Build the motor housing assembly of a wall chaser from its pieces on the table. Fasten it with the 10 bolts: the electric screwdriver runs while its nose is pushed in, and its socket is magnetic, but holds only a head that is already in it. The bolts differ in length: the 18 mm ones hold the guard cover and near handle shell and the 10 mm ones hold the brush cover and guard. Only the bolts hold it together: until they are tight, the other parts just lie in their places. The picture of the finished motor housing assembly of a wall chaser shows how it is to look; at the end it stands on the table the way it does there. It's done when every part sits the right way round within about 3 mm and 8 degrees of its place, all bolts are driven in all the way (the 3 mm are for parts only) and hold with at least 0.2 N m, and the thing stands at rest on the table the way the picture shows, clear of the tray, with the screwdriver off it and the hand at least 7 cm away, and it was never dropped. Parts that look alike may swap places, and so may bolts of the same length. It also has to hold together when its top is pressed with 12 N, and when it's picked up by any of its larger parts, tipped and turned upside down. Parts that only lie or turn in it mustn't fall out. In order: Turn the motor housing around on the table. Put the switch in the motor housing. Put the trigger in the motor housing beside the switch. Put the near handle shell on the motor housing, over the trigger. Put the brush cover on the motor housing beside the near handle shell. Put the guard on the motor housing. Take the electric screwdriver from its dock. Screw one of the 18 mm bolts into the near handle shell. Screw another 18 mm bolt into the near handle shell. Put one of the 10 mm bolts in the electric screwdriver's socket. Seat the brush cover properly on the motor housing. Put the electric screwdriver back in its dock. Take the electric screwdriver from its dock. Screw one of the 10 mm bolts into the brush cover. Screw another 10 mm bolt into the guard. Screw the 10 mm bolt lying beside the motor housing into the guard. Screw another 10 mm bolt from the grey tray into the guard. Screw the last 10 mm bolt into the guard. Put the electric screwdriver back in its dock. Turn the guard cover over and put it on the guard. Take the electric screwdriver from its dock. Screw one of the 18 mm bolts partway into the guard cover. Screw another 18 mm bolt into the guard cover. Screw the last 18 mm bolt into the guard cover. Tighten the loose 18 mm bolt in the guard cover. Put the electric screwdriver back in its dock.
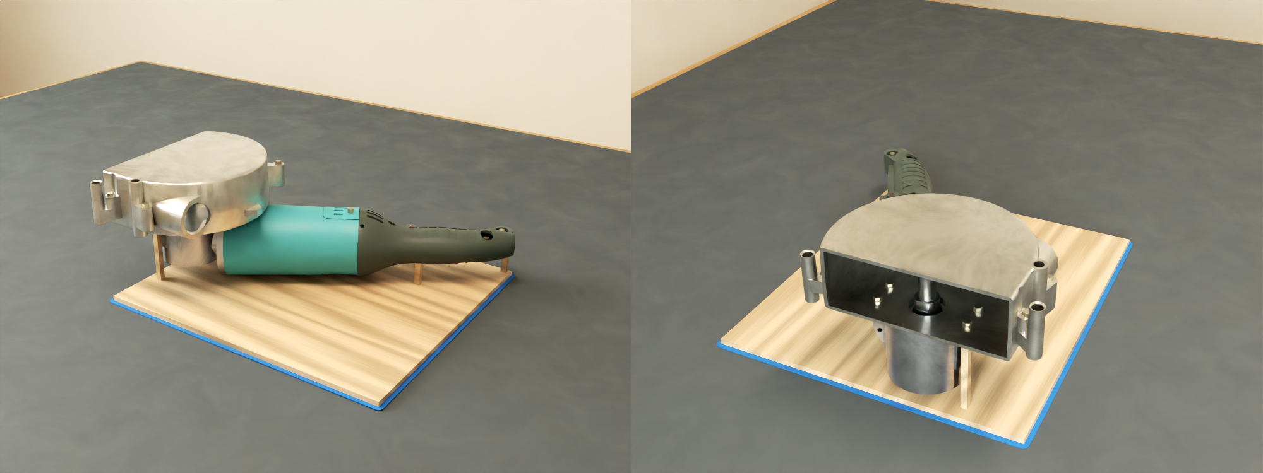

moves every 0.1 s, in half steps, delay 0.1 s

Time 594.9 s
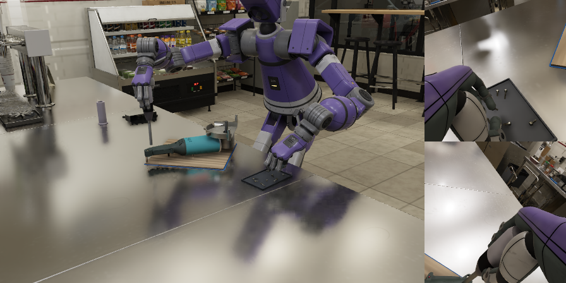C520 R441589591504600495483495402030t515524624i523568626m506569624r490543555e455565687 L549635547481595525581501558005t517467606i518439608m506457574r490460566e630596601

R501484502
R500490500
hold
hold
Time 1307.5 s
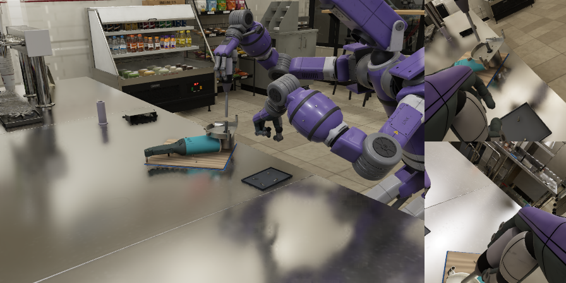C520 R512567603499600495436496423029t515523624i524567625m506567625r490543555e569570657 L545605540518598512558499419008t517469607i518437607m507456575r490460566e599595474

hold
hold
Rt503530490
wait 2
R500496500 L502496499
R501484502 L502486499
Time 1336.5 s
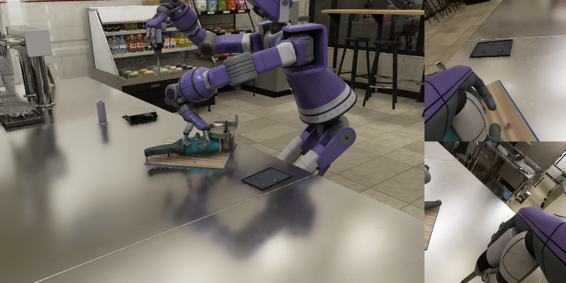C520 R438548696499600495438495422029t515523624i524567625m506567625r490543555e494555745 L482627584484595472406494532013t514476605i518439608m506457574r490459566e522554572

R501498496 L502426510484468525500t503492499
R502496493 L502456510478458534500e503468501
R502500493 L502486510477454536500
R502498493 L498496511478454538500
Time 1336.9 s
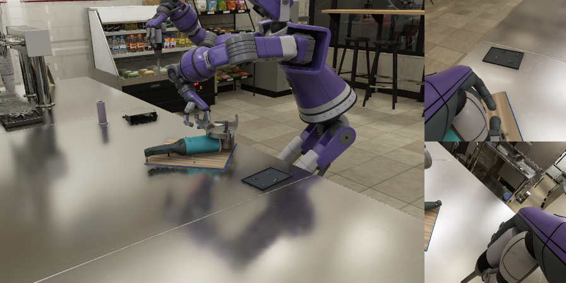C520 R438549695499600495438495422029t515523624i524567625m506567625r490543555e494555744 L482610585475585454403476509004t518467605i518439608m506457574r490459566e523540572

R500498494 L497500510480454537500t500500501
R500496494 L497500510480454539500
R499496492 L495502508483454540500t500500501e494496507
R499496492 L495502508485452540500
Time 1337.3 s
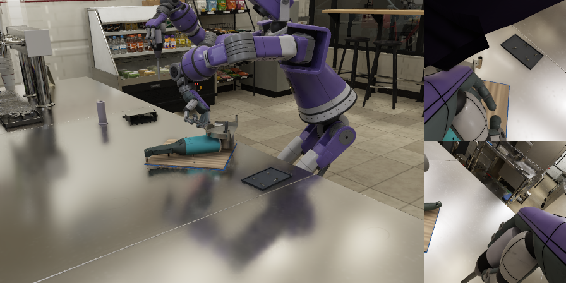C520 R438549694499600495438496422029t515523624i524567625m506567625r490543555e494555744 L481610586472570435413453486003t518466606i518439608m506457574r490459566e522541573

R501496491 L496498508487452539500
R500494489 L496496508487452539500
R500500487 L496500508489452540500
R500500487 L495500508492452541500
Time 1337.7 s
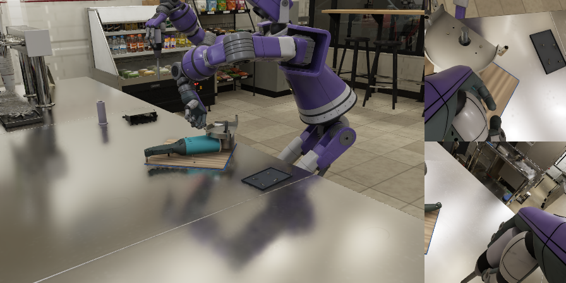C520 R438549691499600495438495422029t515523624i524567625m506567625r490543555e493555742 L480609588483553417445425464003t518466606i518439608m506457574r490459566e521541574

R502498487 L495500508493452539500e500496500
R501498485 L496500508493452539500
R501498485 L496498508495452540500
R500496483 L494496507498450541500
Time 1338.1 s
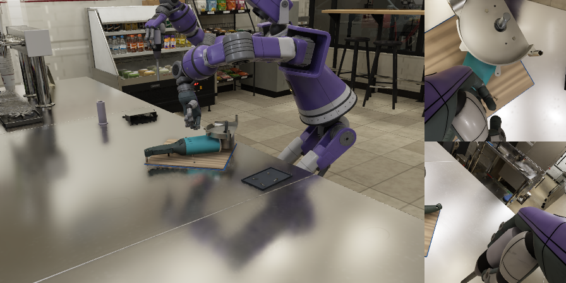C520 R438549689499600495438496422029t515523624i524567625m506567625r490543555e492556740 L480609589498545411479413456003t518466606i518439608m506457574r490459566e521541574

R502498482 L495496504500450540500
R502498482 L495496504500452540500
R500496483 L493496505502452540500
R501496485 L495496504504452539500
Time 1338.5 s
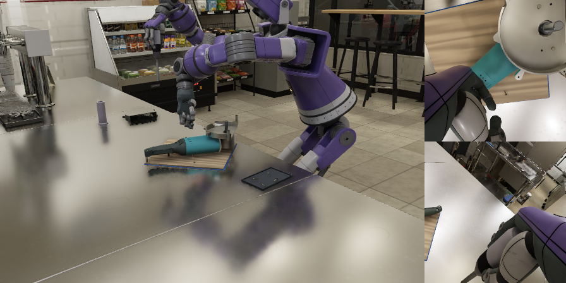C520 R438549685499600495438496422029t515523624i524567625m506567625r490543555e492555738 L479608590517547413523412458003t518466606i518439608m506457574r490459566e522541572

R500498483 L494496502504450541500
R501498480 L494494502506452540500
R502498482 L496494501508452540500
R501498485 L496494501511452541500
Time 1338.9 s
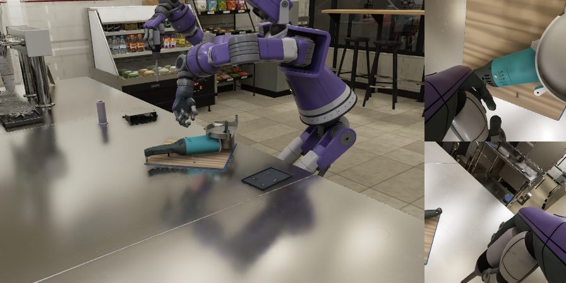C520 R438549681499600495438496422029t515523624i524567625m506567625r490543555e491555735 L479607591533557424562427471003t518466606i518439608m506457574r490459566e525541569

R502498487 L496494501511452541500
R502498487 L498494501512452538500
R499498485t504530490 L498494501514452539500
R499498485 L499494498515454541500e527500480
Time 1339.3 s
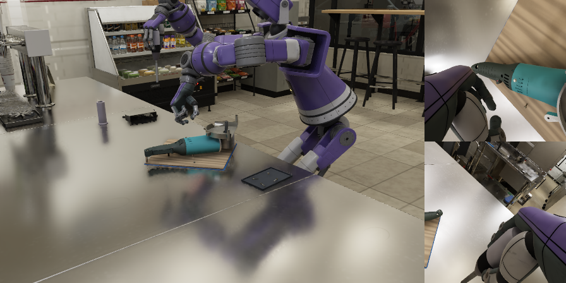C520 R438549678499600495438496422029t515523624i524567625m506567625r490543555e490555733 L478607593538575446589454498003t518466606i518439608m506457574r490459566e531543563

R500496487 L499494498514454539500
R500496487 L500494500519454540500
R500502487t502530490 L503498501521454539500
R502496489 L503494501521456539500
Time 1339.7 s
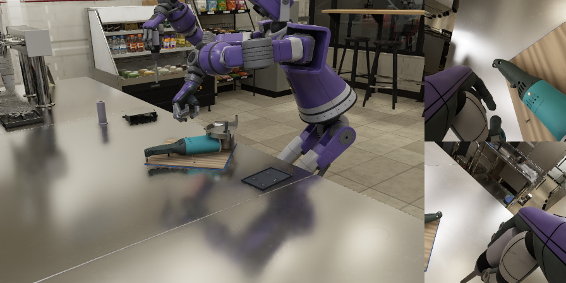C520 R438549675499600495438496422029t516523625i524567625m506567625r490543555e491554732 L477606593529589465595478523003t518466606i518439608m506457574r490459566e536544560

R502496489 L503494503521456541500
R501496491 L503496503523456540500
R500498494 L503498501523458539500
R500498494 L503498501522460537500e521510488
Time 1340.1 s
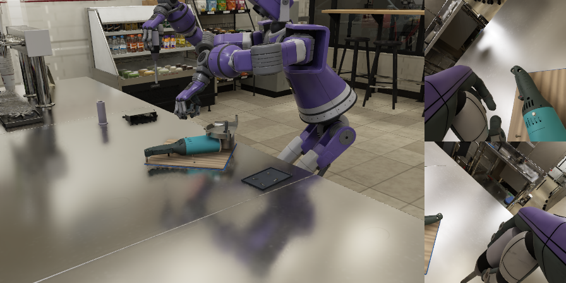C520 R438549672499600495438496422029t515523625i524567625m506567625r490543555e490553730 L477605595509599487585499552003t518466606i518439608m506457574r490459566e542547556

R500496494 L503498501517468530500
R501496496 L503500501514478520500
R501498497 L502500499508488510500
L500500500501496504500
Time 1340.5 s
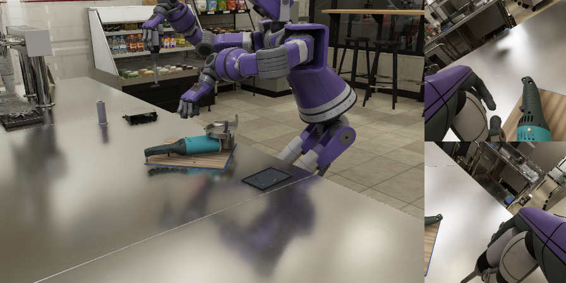C520 R438549671499600495438496422029t515523625i524567625m506567625r490543555e490553730 L477605595488599500569508571003t518466606i518439608m506457574r490459566e546549554

hold
hold
hold
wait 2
B500500494
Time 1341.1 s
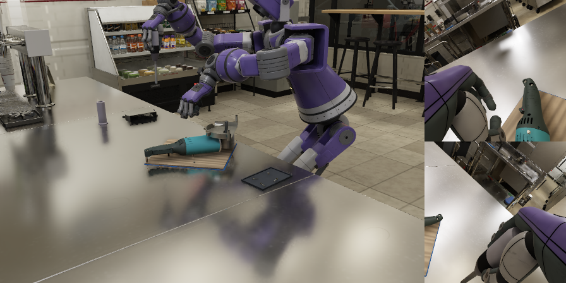C520 R438549671499600495438495422029t515523625i524567625m506567625r490543555e490553730 L477605595486599500568509573003t518466606i518439608m506457574r490459566e546550554

B500500479
B500500461
B500500448
B500500439
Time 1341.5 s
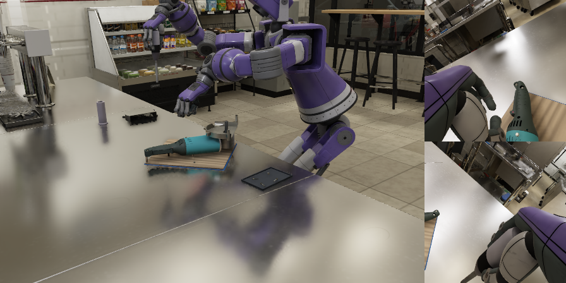C520 R438549680499600495433496426029t515523625i524567625m506567625r490543555e494553735 L472605602486599501572509569003t518466606i518439608m506457574r490459566e539550557

B500500438
B500500442
B500500454
B500500469
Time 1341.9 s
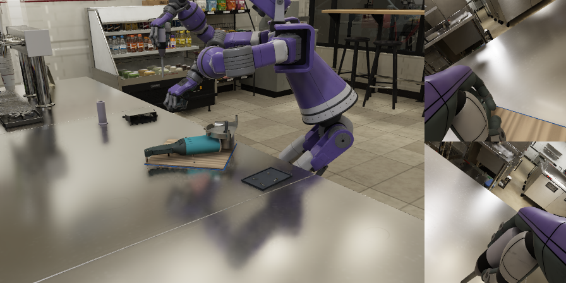C520 R442549708498600495421495439029t515523625i524567625m506567625r490543555e507553753 L461605626487599504583509554003t518466606i518439608m506457574r490459566e518550569

B500500487
hold
hold
hold
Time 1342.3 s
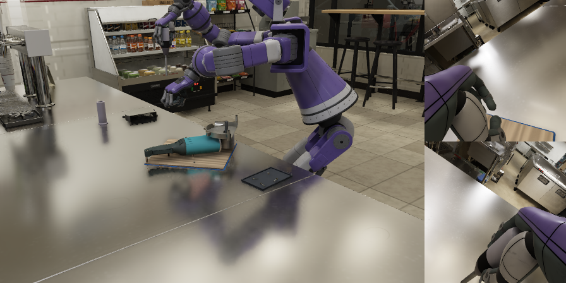C520 R444549717498600495418495444029t515523625i524567625m506567625r490543555e511553757 L459605633487599504586509550003t518466606i518439608m506457574r490459566e513550573

hold
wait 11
Rt502530490
hold
hold
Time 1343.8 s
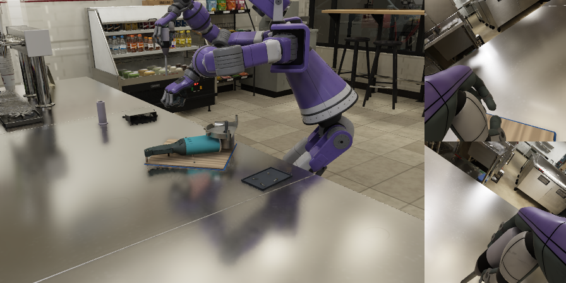C520 R444549717498600495418495444029t515523624i524567625m506567625r490543555e511553757 L459605633487599504586509550003t518466606i518439608m506457574r490459566e513550573

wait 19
Rt503530490
hold
L501500497494506496500
L502500495487514488500
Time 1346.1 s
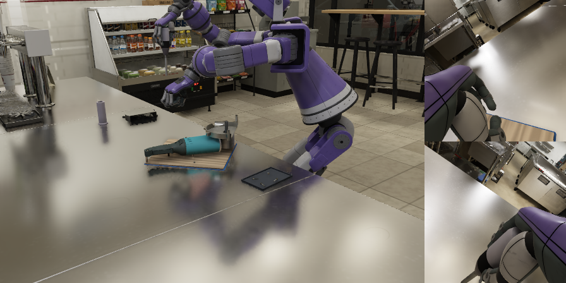C520 R444549717498600495418495444029t515523624i524567625m506567625r490543555e511553757 L459605633489599503587509548003t518466606i518439608m506457574r490459566e512549573

L505502490478524480500
L507502485469532473500
L508502482465538468500
L508502480464540464500
